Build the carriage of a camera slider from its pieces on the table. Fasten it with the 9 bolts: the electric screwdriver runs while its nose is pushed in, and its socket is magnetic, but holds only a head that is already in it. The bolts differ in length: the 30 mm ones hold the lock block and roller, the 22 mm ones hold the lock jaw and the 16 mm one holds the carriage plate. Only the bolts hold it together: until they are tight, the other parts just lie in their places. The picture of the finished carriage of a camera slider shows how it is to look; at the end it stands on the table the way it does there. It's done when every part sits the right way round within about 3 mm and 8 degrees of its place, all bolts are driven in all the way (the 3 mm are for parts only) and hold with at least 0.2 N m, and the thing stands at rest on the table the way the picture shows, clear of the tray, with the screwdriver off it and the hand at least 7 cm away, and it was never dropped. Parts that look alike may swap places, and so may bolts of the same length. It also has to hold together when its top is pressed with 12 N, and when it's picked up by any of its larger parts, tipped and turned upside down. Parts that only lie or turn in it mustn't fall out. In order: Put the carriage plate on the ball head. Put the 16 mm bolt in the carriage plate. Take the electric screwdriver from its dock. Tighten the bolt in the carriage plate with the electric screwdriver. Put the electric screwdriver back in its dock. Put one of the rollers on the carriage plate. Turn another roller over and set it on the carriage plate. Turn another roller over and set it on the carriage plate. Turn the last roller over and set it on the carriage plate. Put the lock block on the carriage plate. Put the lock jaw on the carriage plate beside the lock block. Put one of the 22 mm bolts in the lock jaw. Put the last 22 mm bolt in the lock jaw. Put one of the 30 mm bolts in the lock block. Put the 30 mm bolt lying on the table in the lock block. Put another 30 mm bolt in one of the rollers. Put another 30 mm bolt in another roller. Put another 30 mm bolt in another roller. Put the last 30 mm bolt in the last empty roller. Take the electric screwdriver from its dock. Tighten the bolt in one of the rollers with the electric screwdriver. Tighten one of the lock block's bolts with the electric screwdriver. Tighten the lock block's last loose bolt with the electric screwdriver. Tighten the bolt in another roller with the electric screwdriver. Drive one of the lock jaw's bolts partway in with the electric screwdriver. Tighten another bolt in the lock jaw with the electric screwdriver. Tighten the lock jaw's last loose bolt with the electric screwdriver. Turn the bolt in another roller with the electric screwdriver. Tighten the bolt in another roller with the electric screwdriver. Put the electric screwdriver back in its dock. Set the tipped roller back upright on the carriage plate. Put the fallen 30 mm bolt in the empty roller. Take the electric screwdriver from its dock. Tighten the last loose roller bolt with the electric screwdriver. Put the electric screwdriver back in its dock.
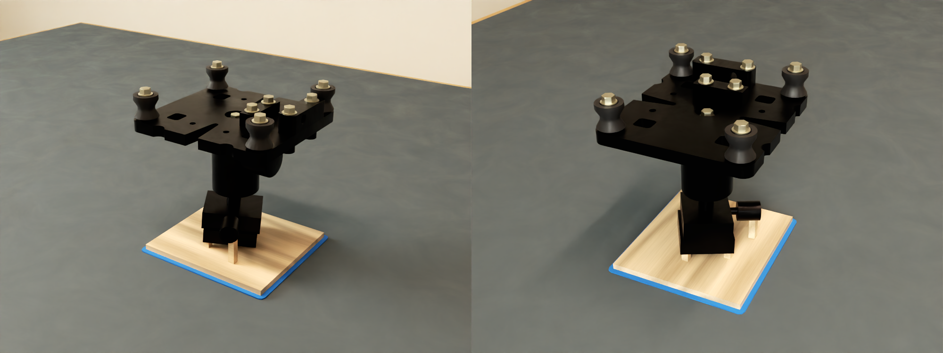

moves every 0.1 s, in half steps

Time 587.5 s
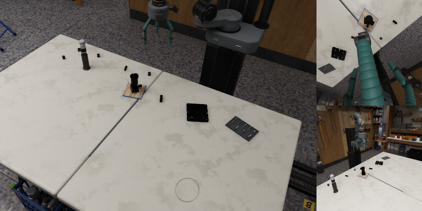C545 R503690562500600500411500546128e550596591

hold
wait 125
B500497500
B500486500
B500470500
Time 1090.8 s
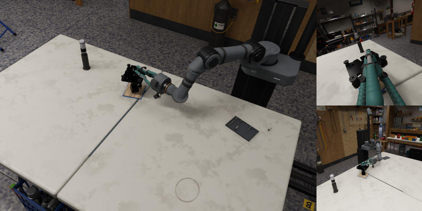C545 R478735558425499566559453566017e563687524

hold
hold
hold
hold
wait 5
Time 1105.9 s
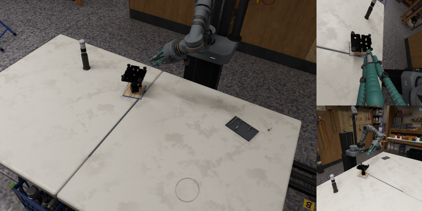C545 R502709541444570545466431564021e557632559

R585526454498488477500
R584528453498486477500
R584530453498486477500
R585532454497486479500
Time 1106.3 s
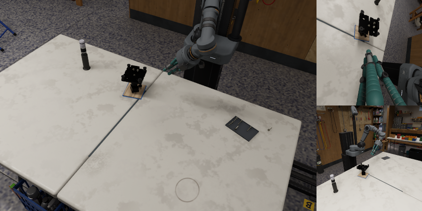C545 R520715531452579539449439560021e563633556

R585534454497484479500
R585532454495484478500
R583532455495484478504
R579534453494484480500
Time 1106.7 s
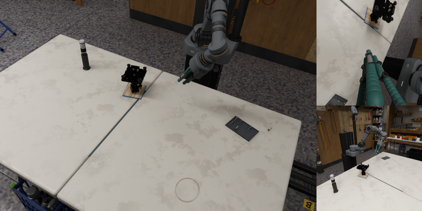C545 R539722522460586532433449555021e569635552

R579536450494484480500
R580538451494484480497
R579538453493484481500
R576538454491484480500
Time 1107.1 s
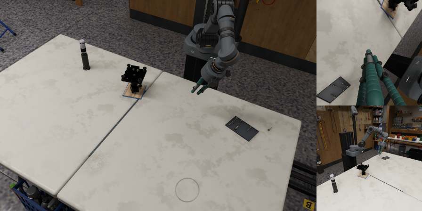C545 R554729512468591525422460548021e575638547

R576540454491482480500
R576544454492482483500
R579546457492482483500
R580546456490482482500
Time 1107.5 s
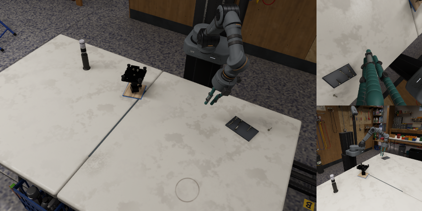C545 R573740502478596516411474538022e580642541

R580546456489482484500
R580546456489484484500
R583544455489484484500
R581544454489482484500
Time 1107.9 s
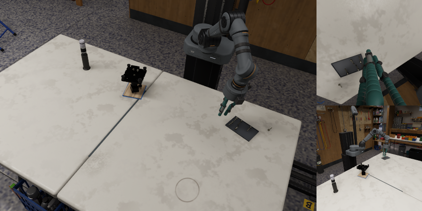C545 R591750492488599508405486527022e587647536

R580544456490482482500
R569542461491484485500
R556538467491488487500
R534532479494492491500
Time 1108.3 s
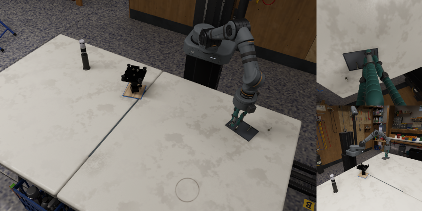C545 R606759484498600502401497517022e593654531

R512530489
R499522494
hold
hold
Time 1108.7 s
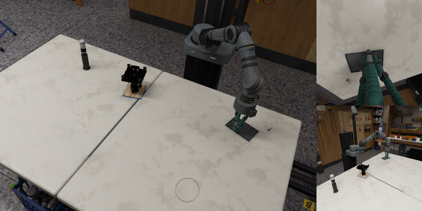C545 R608763483499600501401499515022e594657530

R500498500
hold
hold
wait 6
R500506500
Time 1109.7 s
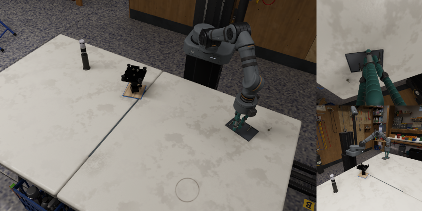C545 R608763483499600500401499515022e593656530

R498516499
R498522499498502499500
R498522499
R500516500
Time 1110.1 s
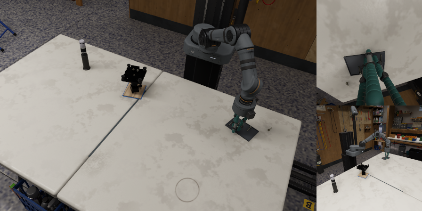C545 R607767483500600500401500516022e593658529

R500508500
hold
hold
R500500500500500500478
R500500500
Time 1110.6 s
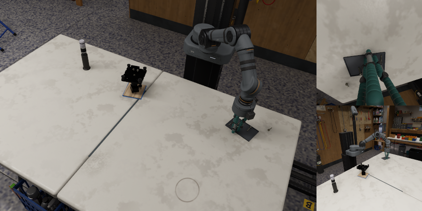C545 R607768483500600500401500516018e593659528

hold
hold
hold
hold
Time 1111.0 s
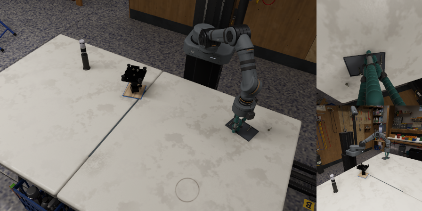C545 R607768483500600500401500516015e593659528

hold
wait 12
R500494500
R497478501
R492466502499506497500
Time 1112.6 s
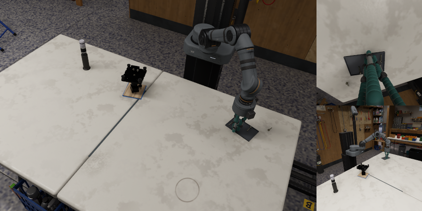C545 R607766483500600500401500516014e593657529

R480470502499518494500
R470480502497528493500
R466484505496534491500
R462482507495536490500
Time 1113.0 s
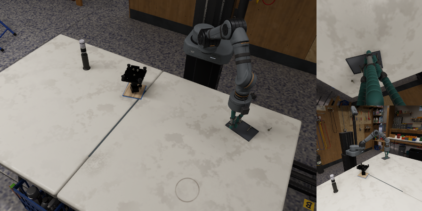C545 R602761483505600497406505534014e587652532

R460480508495536490500
R460482508495534492500
R461482506495534492500
R460482508495536492500
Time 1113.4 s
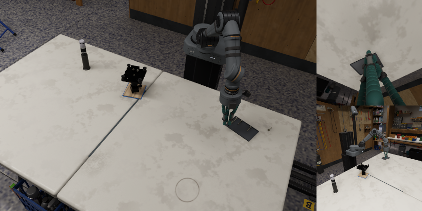C545 R593757485510599490419514557014e579646537

R460482508495536490500
R462484507495534490500
R464484505494534491500
R464484505495534492500
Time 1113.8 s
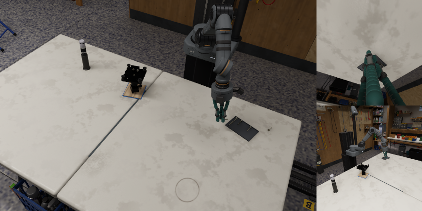C545 R585753486514598483438522575014e572641543

R462484507496536491500
R461484506496536491500
R459482505494534491500
R461482506495534490500
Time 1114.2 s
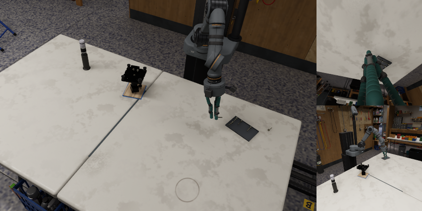C545 R576749488515596475461529587014e567637548

R462482507496534488500
R462484507496534488500
R463484510497534486500
R465486511498534485500
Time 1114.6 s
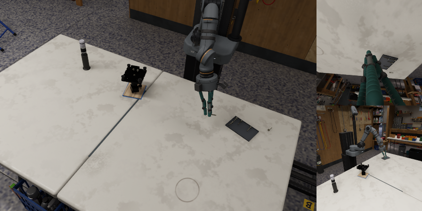C545 R568746489516593468488534593014e561634554

R465486511498532485500
R465488511498532485500
R465486514499532483500
R464486515500532481500
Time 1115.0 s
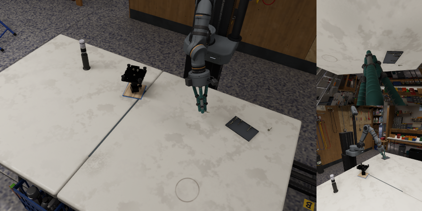C545 R561743492519591462515536592014e555632559

R466486516498530480500
R467486515498530480500
R467486515498530480500
R468488518499530478500
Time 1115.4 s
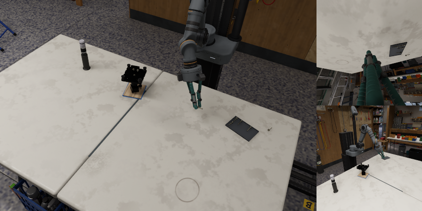C545 R554740496523587456541532585014e549631565

R467488515499530478500
R467488515499530478500
R467488515498530480500
R466488516498530480500
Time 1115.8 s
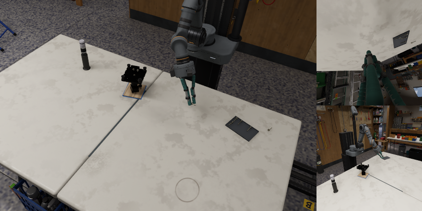C545 R546737499526583450564525573014e544630570

R466488516498530480500
R466488516499530478500
R466488516501530479500
R466488516500530477500
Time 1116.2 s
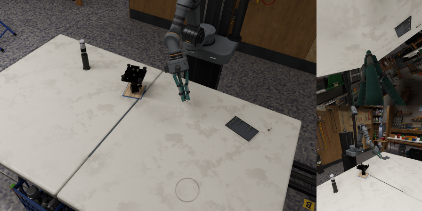C545 R539734503526578443582514556014e540629574

R468488518500528477500
R469490519500528477500
R468490520502526475500
R467492522502526475500
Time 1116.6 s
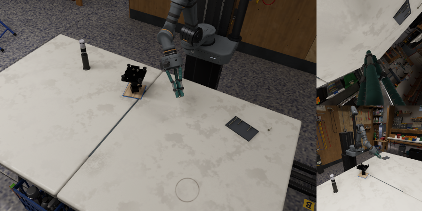C545 R532732507527574438593498537014e535629578

R467492522503526473500
R471492524501524472500
R472492525501522472500
R471494527502522471500
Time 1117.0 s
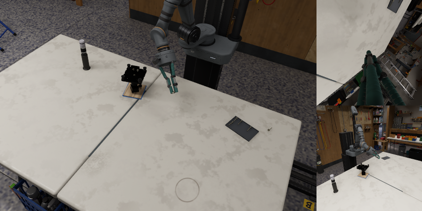C545 R526730512529569434596478520014e528630582

R471494527502522471500
R471494524502522471500
R471494524504522472500
R471494524504522472500
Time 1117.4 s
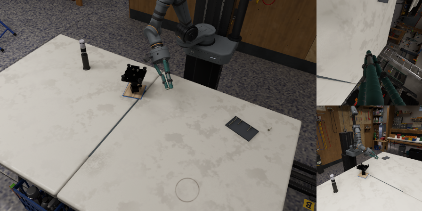C545 R519729518532563430590457503014e521631586

R471494524502522471500
R471492524502522471500
R471492524502520471500
R472492525502520471500
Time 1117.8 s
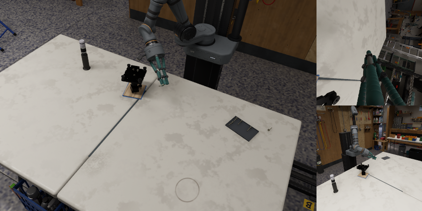C545 R513727523534557425578439488014e513633590

R471492524502522471500
R471494527503522469500
R471494527503520469500
R471494527503518469500
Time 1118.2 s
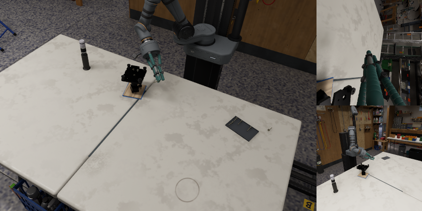C545 R507726529534551421559423476014e506635596

R473494528503518469500
R474496531503518469500
R474496531504516467500
R473496532504516467500
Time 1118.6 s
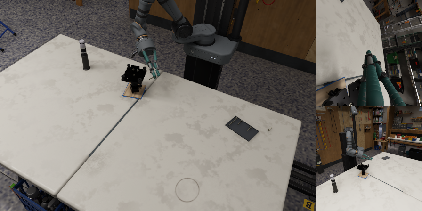C545 R501724535535545418535412467014e499638601

R474498533504514467500
R473498535503512464500
R473498535503512464500
R476498534505512465500
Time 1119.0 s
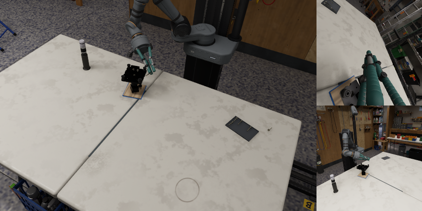C545 R496724543537538415508408462014e492642608

R477498533505510465500
R477498533505510465500
R474498533502510466500
R476498534502510466500
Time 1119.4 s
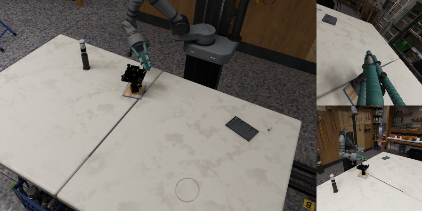C545 R491723549539532414485410459014e485646615

R478498536503510464500
R478498536505510465500
R478498536505510465500
R478496536505512465500
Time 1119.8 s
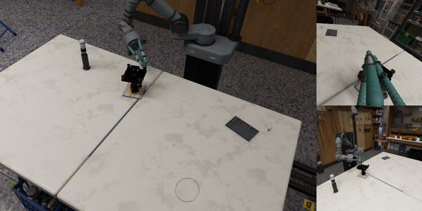C545 R486723558540524411456420459014e480651622

R476498534503512464500
R474500533503510464500
R474500533503510464500
R476500530504510467500
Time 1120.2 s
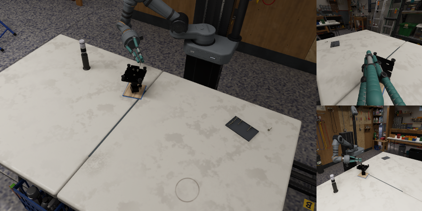C545 R480723565538516409433437461014e476657630

R481504526503508473500
R487506520503506481500
R494504510
hold
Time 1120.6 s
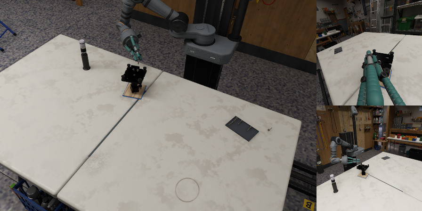C545 R477723570536512407423448463014e474660634

hold
hold
hold
R500506500
R499518497498502499500
